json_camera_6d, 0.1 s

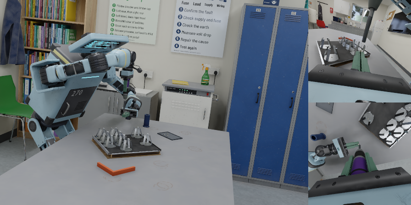R -176 -83 2114, -10 98 20, -23 17 -96, 33. L -191 84 2163, -24 16 -96, -97 -15 21, 2. Base. Camera 649, 11 -97 -20
{"right": {"position": [-0.176, -0.083, 2.114], "rotation": [0.968, 0.143, -0.209, -0.231, 0.168, -0.958], "gripper": 0.033}, "left": {"position": [-0.191, 0.084, 2.163], "rotation": [0.113, -0.976, -0.188, -0.965, -0.153, 0.212], "gripper": 0.002}, "base": [0.000, 0.000, 0.000]}

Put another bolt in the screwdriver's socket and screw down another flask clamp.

{"right": {"position": [-0.176, -0.084, 2.114], "rotation": [0.968, 0.142, -0.209, -0.231, 0.168, -0.958], "gripper": 0.000}, "left": {"position": [-0.193, 0.084, 2.158], "rotation": [0.111, -0.976, -0.189, -0.965, -0.151, 0.213], "gripper": 0.000}, "base": [0.000, 0.000, 0.000]}
